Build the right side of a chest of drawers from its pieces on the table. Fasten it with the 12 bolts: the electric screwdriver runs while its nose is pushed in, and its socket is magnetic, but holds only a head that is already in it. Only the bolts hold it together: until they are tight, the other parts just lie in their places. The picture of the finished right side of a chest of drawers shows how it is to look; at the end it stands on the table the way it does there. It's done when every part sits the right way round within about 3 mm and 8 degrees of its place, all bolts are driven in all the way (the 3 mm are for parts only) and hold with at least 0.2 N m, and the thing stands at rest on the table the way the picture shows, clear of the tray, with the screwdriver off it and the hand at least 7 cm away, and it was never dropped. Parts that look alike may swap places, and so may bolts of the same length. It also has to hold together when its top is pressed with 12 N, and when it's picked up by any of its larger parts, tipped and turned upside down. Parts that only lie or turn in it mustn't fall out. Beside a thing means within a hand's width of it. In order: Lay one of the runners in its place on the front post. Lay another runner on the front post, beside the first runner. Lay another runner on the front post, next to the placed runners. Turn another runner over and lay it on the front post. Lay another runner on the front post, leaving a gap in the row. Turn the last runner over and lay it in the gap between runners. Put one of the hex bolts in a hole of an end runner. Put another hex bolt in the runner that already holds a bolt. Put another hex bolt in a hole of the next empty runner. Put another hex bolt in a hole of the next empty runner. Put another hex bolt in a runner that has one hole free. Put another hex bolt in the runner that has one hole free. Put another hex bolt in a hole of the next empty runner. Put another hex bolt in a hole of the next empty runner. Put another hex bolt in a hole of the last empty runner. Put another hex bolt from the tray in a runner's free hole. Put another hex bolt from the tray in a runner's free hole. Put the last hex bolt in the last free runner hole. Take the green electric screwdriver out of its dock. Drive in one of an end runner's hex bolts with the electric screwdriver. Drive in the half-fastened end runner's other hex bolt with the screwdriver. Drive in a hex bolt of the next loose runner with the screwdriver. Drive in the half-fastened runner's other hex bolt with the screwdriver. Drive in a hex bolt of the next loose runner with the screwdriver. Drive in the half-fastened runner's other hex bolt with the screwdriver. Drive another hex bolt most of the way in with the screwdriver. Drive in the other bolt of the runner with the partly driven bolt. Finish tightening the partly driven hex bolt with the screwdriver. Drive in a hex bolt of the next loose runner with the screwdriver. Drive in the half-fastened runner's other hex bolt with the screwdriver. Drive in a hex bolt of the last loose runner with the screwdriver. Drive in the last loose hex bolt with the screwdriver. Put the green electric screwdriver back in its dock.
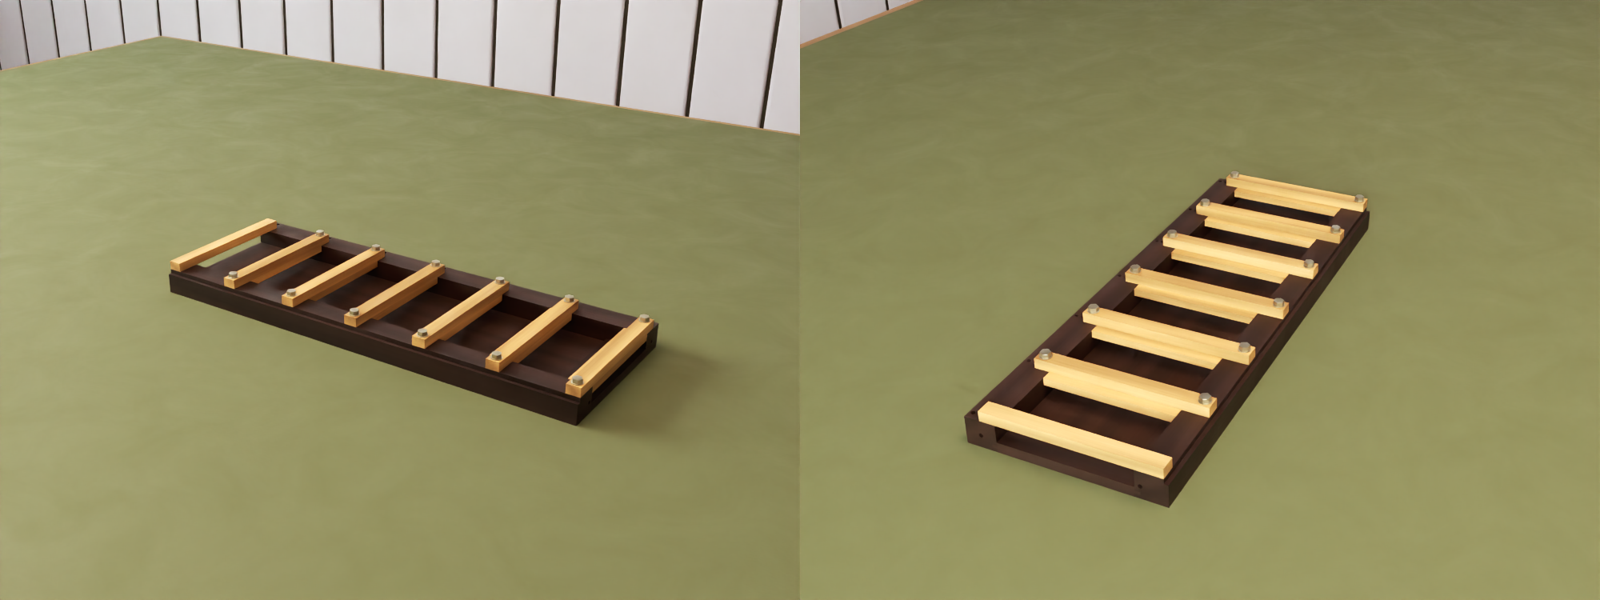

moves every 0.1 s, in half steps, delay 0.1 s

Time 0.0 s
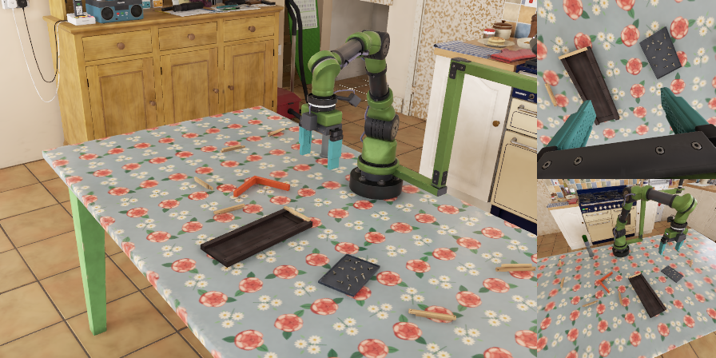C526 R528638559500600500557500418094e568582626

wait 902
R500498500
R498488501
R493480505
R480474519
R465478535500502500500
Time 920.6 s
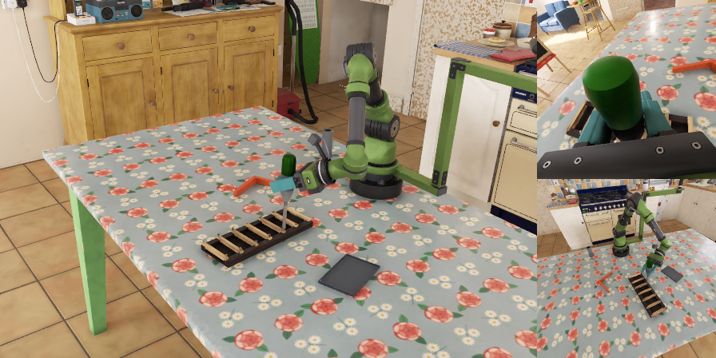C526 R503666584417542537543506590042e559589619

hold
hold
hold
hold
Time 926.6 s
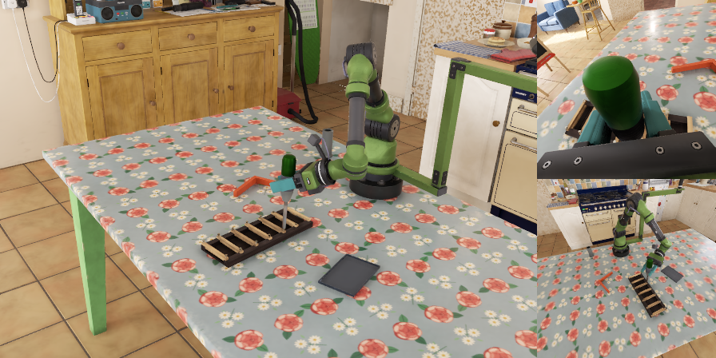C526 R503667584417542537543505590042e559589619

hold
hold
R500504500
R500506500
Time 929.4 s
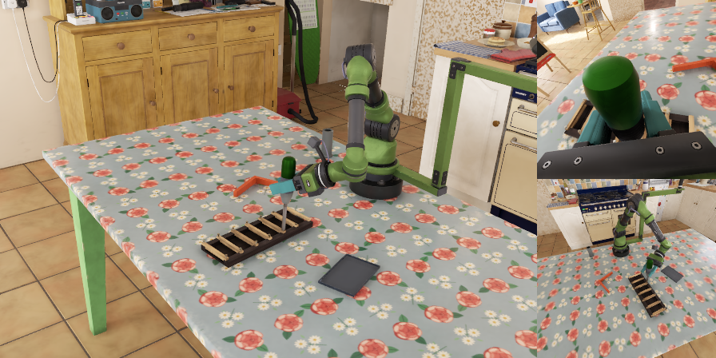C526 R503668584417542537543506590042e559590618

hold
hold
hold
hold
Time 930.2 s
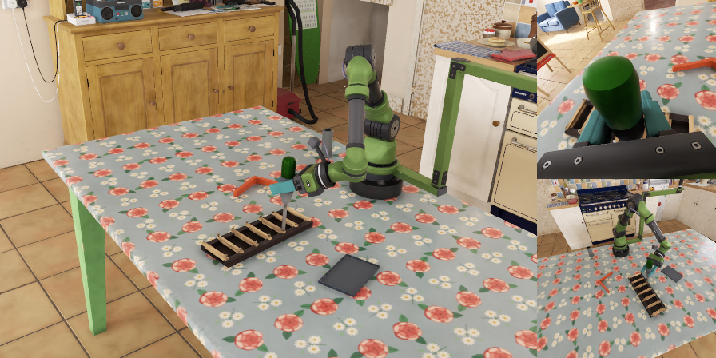C526 R503668584417542537543506590042e559590618

hold
hold
hold
hold
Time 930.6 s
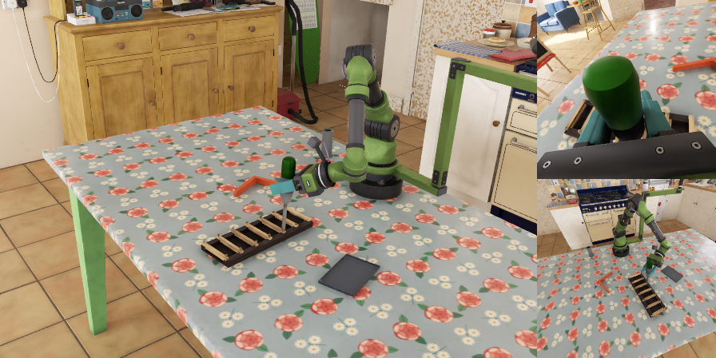C526 R503668584417542537543506590042e559590618

hold
hold
hold
hold
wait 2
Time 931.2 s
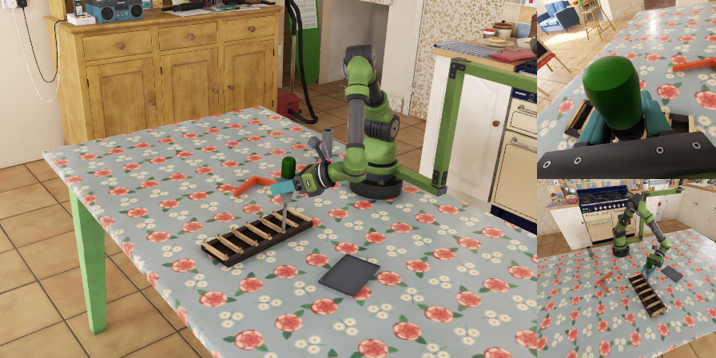C526 R503668584417542537543506590042e559590618

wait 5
R500504500
R500506500
R498508501502500499500
hold
R498506501501500497500
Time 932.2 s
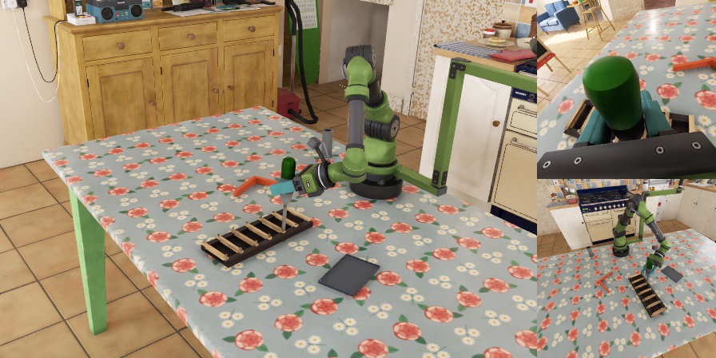C526 R503669584417542537543505590042e559590618

R498506501
R500506500502500499500
R499506498504500498500
R497506499503500497500
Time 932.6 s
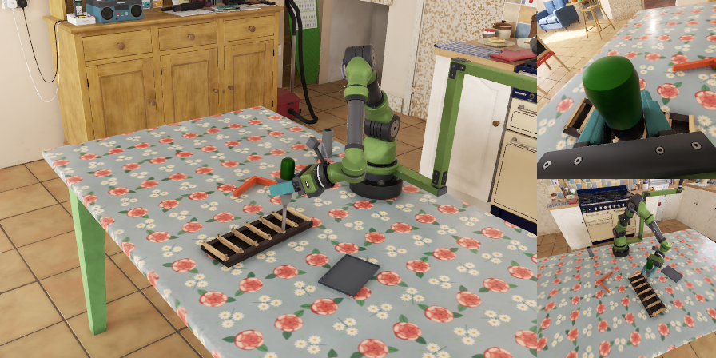C526 R503669584417542537543504590042e559591618

hold
R500506500501500497500
R499506498503500497500
R497506499
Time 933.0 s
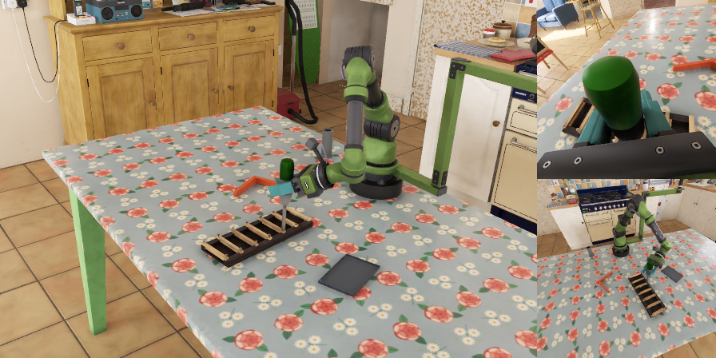C526 R502669583418543538543502590042e558591617

R498506501501500497500
R500506500501500497500
R500506500
hold
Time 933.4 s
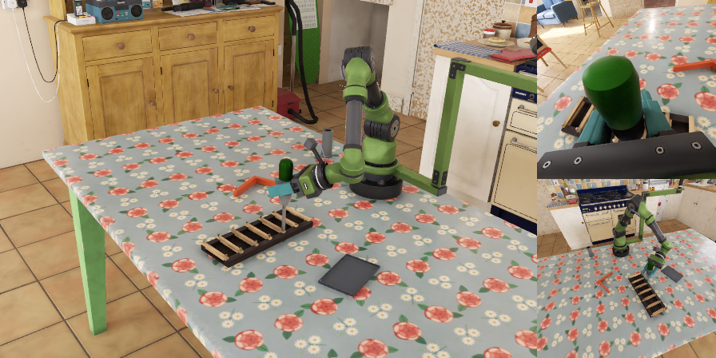C526 R502669583418543538542500591042e558591617

R501506502
hold
hold
hold
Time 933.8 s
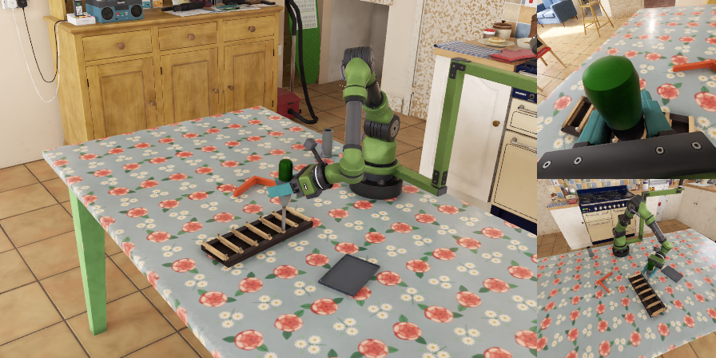C526 R502669583418544538542500591042e558591617

hold
hold
hold
hold
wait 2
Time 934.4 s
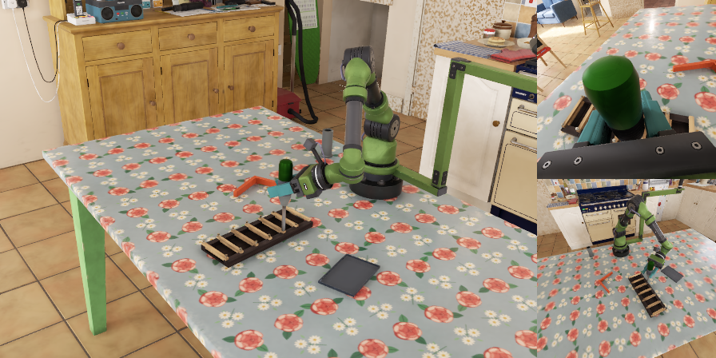C526 R502669583418544538542500591042e558591617

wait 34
R499504503499500498500
R496498506496500495500
R491498510492502491500
R487504516486502487500
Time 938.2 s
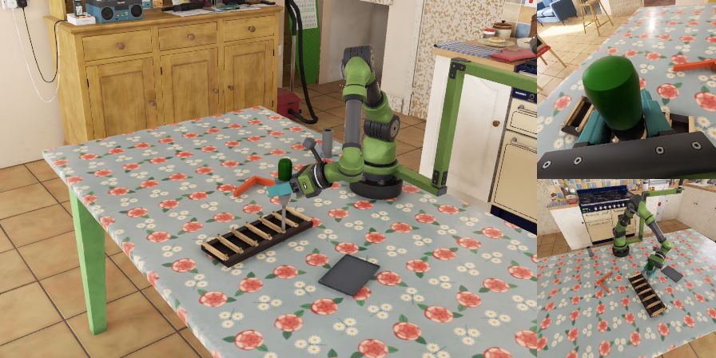C526 R501669583419545538542501591042e558590618

R483510520480500483500
R480514524477500482500
R478516525478500479500e483484553
R478516525476500480500
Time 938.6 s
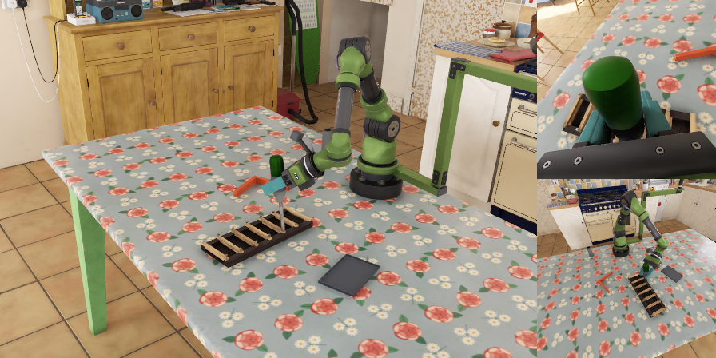C526 R498670587426560530543508590042e556586627

R480516524476500480500
R483514520480500483500
R486512517484500487500
R490506513490500491500
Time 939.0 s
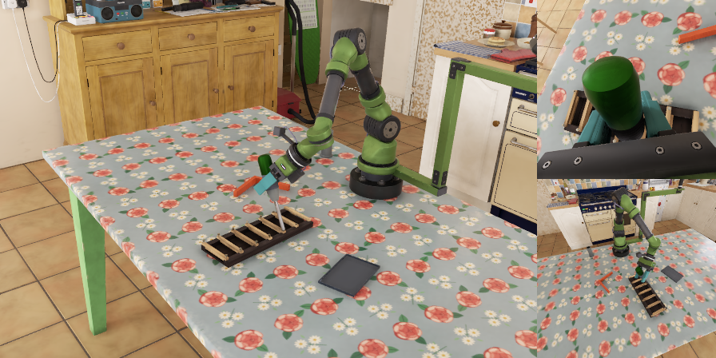C526 R493674592437576518545517588042e554583638

R493496509
R495482504
R494468507508500508500
R488456512520500517500
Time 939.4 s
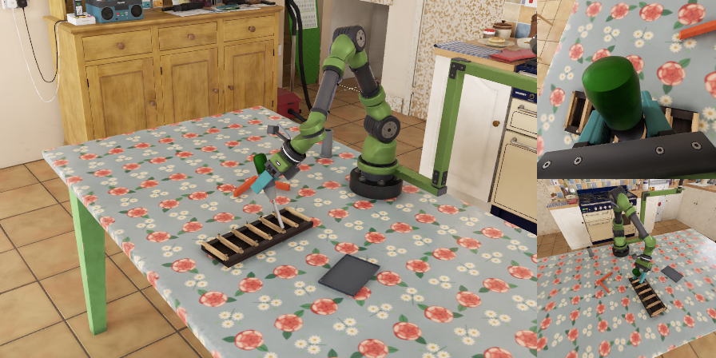C526 R492674594440579515546519587042e554582641

R483452516531500526500
R482460519535502531500
R486474517535500531500
R489486511528500525500
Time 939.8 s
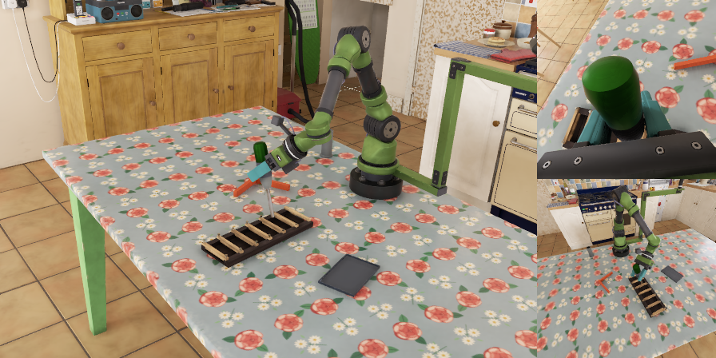C526 R489666597430566526544511589042e557582637

R492496508520500517500
R496502506514500512500
R498506505508500508500
R499506503504500505500
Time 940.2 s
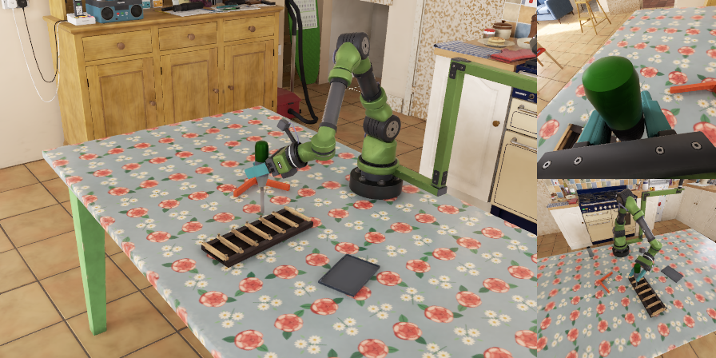C526 R487664600420546538543500590042e555585631

R501506502
hold
hold
hold
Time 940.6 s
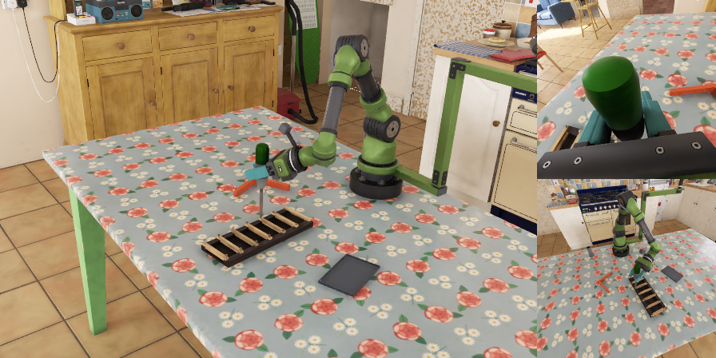C526 R487665600419544539543500590042e555586629

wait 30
R500502500
R499506498
R501506497
R502506499
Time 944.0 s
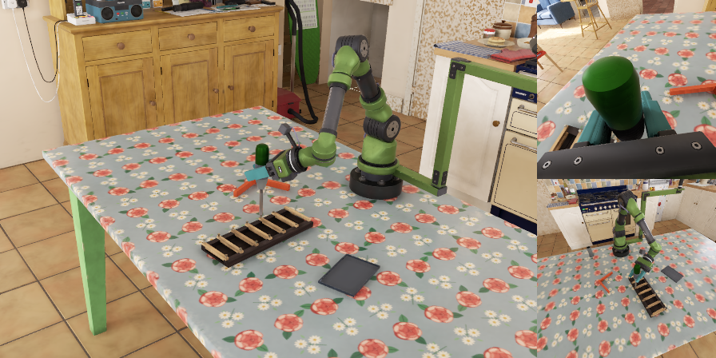C526 R486666600419544539543500590042e554586629

hold
hold
hold
hold
hold
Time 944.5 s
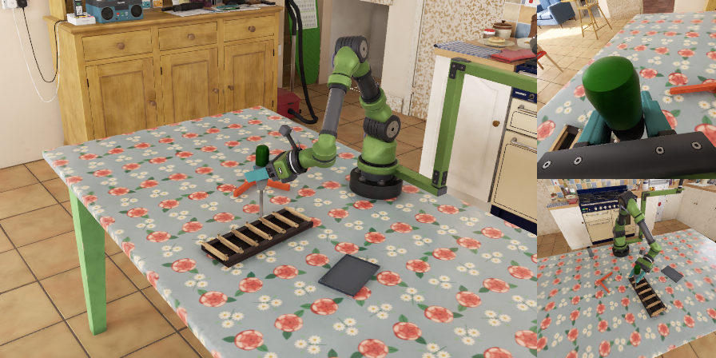C526 R487666600419544538543500590042e554587629

hold
hold
R500502500
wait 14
R500502500
R500506500
R501510502
R501510502
R501510502
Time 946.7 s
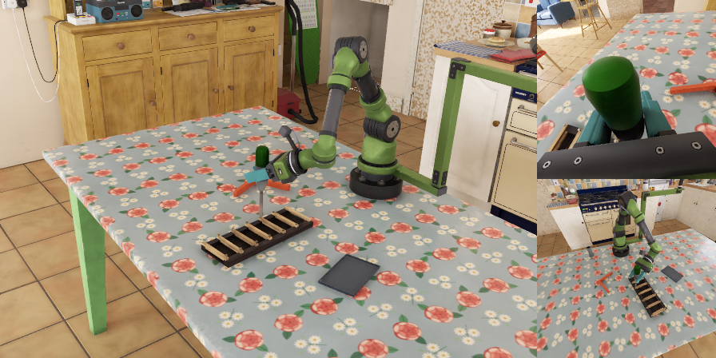C526 R487667600419544538543500590042e554587628

hold
R500506500
hold
hold
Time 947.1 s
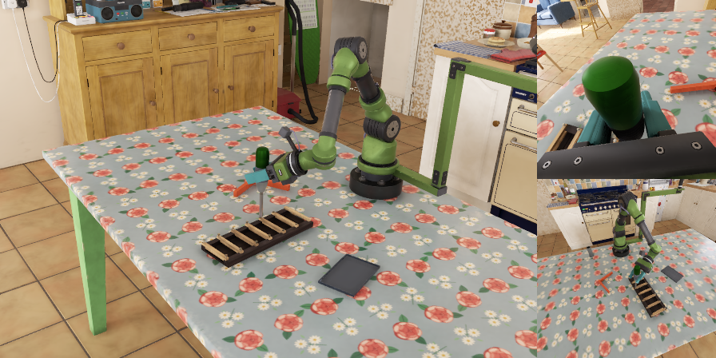C526 R487668600419544538543500590042e553587628

hold
hold
hold
hold
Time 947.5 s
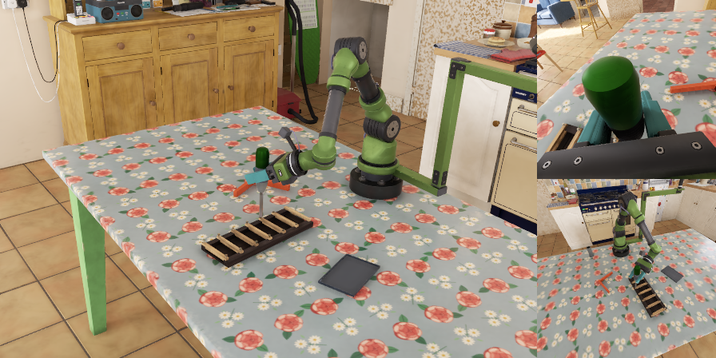C526 R487668600419544539543500590042e553587628

hold
hold
hold
hold
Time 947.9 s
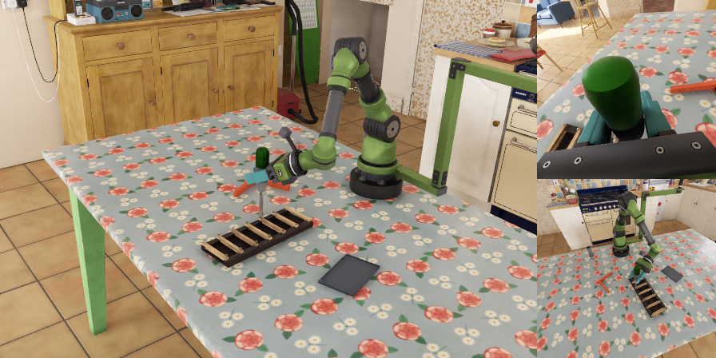C526 R487668600419544539543500590042e553587628

hold
hold
hold
hold
